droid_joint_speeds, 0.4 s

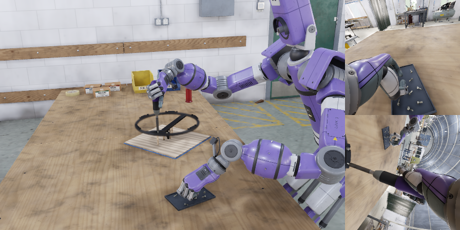R joints 86 32 -29 84 81 -55 -104, 710 -130 266, 91 17 -38, -19 98 -2, 0, tips 65 96 79, 21 40 87, 5 33 77, -11 27 63. L joints 55 46 -30 100 32 -59 66, 595 249 20, 18 -39 -90, -90 -43 0, 5, tips 17 -32 106, 18 -61 108, 6 -44 74, -10 -40 66. Torso joints 361. Base. Camera 765 1236 646, -12 -94 -32, -99 14 -4

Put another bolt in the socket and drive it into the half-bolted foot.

[0.01, 0.00, 0.01, -0.03, 0.02, -0.01, -0.02, 1.00, 0.000, 0.000, 0.000, 0.000, 0.000, 0.000, -0.001, -0.004, -0.005, 0.000, 0.000, 0.000, 0.00, 0.00, 0.00, 0.00, 0.00, 0.00, 0.00, 0.95, 0.000, 0.000, 0.000, 0.000, 0.000, 0.000, 0.000, 0.000, 0.000, 0.000, 0.000, 0.000, 0.000, 0.000, 0.000, 0.000]
